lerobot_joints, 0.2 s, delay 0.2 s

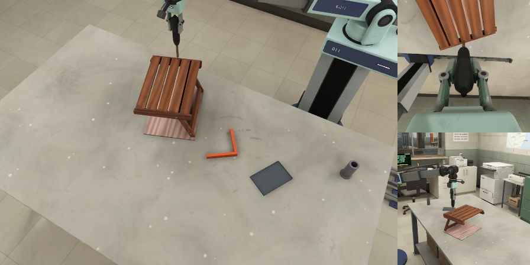R joints 54 103 185 185 -1 -103 -61, 521 -660 364, 0 0 -100, 11 -99 0, 30. Torso joints 675. Base. Camera 1379 -60 1177, -48 -27 -83, -50 87 0
{"j1.pos": 54.2, "j2.pos": 103.0, "j3.pos": 185.0, "j4.pos": 185.0, "j5.pos": -1.3, "j6.pos": -103.0, "j7.pos": -60.6, "grip.pos": 31, "t1.pos": 675.0, "forward.pos": 0.0, "left.pos": 0.0, "turn_left.pos": 0.0}

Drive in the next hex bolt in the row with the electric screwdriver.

{"j1.pos": 54.2, "j2.pos": 102.7, "j3.pos": 184.5, "j4.pos": 184.6, "j5.pos": -1.3, "j6.pos": -102.7, "j7.pos": -60.6, "grip.pos": 20, "t1.pos": 675.1, "forward.pos": 0.0, "left.pos": 0.0, "turn_left.pos": 0.0}
